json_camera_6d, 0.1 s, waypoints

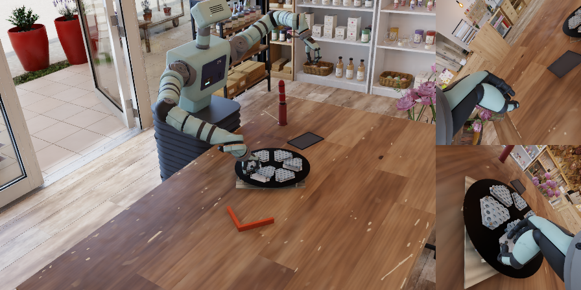R 134 115 1783, 5 89 46, 78 -32 53, 7, tips 14 25 91, 15 54 92, 5 36 62. L 456 -403 2150, 7 87 48, -68 -31 67, 10, tips 13 -27 105, 18 -51 105, 3 -50 105. Base. Camera 1007, -7 -87 -48
{"right": {"position": [0.134, 0.115, 1.783], "rotation": [-0.621, -0.336, 0.708, 0.782, -0.320, 0.535], "gripper": 0.007, "thumb": [0.014, 0.025, 0.091], "index": [0.015, 0.054, 0.092], "middle": [0.005, 0.036, 0.062]}, "left": {"position": [0.456, -0.403, 2.150], "rotation": [-0.732, 0.376, -0.568, -0.678, -0.312, 0.666], "gripper": 0.010, "thumb": [0.013, -0.027, 0.105], "index": [0.018, -0.051, 0.105], "middle": [0.003, -0.050, 0.105]}, "base": [0.000, 0.000, 0.000]}

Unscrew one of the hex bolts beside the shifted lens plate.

{"right": {"position": [0.134, 0.115, 1.783], "rotation": [-0.576, -0.356, 0.736, 0.816, -0.300, 0.494], "gripper": 0.010, "thumb": [0.014, 0.023, 0.091], "index": [0.015, 0.056, 0.092], "middle": [0.006, 0.036, 0.061]}, "left": {"position": [0.456, -0.404, 2.150], "rotation": [-0.736, 0.376, -0.564, -0.673, -0.312, 0.670], "gripper": 0.011, "thumb": [0.013, -0.028, 0.105], "index": [0.018, -0.051, 0.105], "middle": [0.003, -0.050, 0.105]}, "base": [0.000, 0.001, 0.000]}
